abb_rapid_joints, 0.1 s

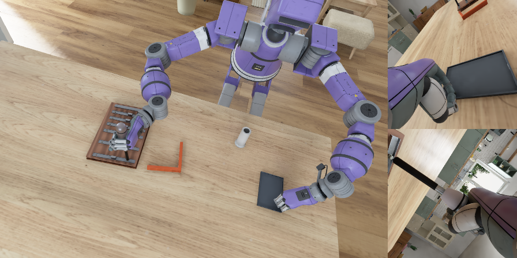R joints 85 57 -52 90 -13 -51 -7, 698 -468 169, 46 -88 -5, 88 47 -4, 0, tips 35 64 102, 20 38 68, 5 37 67, -9 34 62. L joints 117 42 -96 61 125 -52 -61, 646 201 9, 2 -4 -100, -43 90 -5, 0, tips 17 -40 106, 19 -53 108, 6 -43 74, -10 -40 66. Torso joints 295. Base. Camera 1077 -156 902, -59 -5 -81, -26 96 13
T_ROB_R: MoveAbsJ [84.7,57.3,-51.8,90.0,-13.2,-50.8,-6.8], vmax, fine, tool0;
T_ROB_R: g_MoveTo 0.0;
T_ROB_R: Set_thumb [35.4,64.2,102.1];
T_ROB_R: Set_index [20.2,37.8,67.7];
T_ROB_R: Set_middle [5.3,36.9,67.4];
T_ROB_R: Set_ring [-9.3,33.6,61.8];
T_ROB_L: MoveAbsJ [116.5,41.6,-95.9,61.3,124.8,-52.2,-60.5], vmax, fine, tool0;
T_ROB_L: g_MoveTo 0.0;
T_ROB_L: Set_thumb [17.2,-40.5,106.5];
T_ROB_L: Set_index [18.9,-52.9,108.2];
T_ROB_L: Set_middle [5.9,-43.0,74.0];
T_ROB_L: Set_ring [-10.3,-40.1,66.2];
Set_torso [295.4];
Set_base [0.0,0.0,0.0];

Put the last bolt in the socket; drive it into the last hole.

T_ROB_R: MoveAbsJ [84.8,57.3,-51.8,90.2,-12.6,-50.9,-7.0], vmax, fine, tool0;
T_ROB_R: Set_thumb [34.8,65.5,101.3];
T_ROB_R: Set_index [21.7,45.8,56.8];
T_ROB_R: Set_middle [4.8,43.9,59.4];
T_ROB_R: Set_ring [-10.3,42.4,55.4];
T_ROB_L: MoveAbsJ [115.8,41.5,-95.6,61.1,124.8,-51.9,-60.9], vmax, fine, tool0;
T_ROB_L: Set_thumb [18.2,-41.5,105.5];
T_ROB_L: Set_index [19.9,-49.8,107.2];
T_ROB_L: Set_middle [5.9,-44.0,73.0];
T_ROB_L: Set_ring [-10.3,-40.5,65.8];
